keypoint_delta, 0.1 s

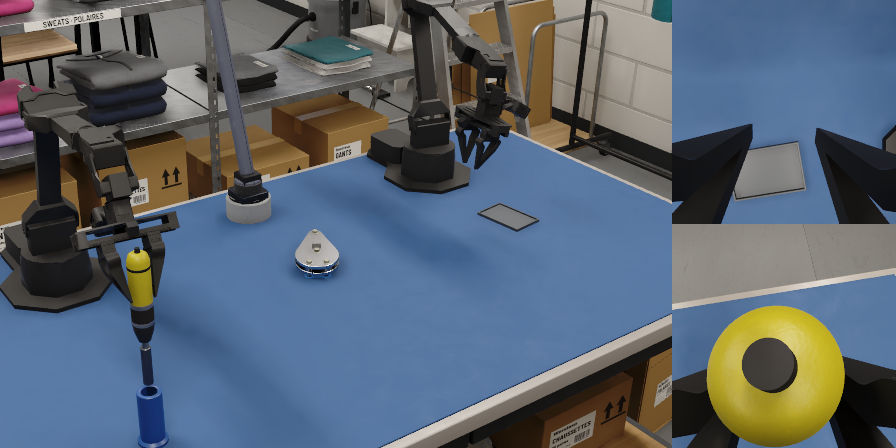R -271 749 1261, 26 84 -47, -88 0 -48, 33. L 303 868 2027, -15 98 -11, -48 2 88, 40. Camera 1016, 0 45 89, 100 -1 0

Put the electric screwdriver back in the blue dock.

R500501500496499498504499502 L500500500502500496498500504
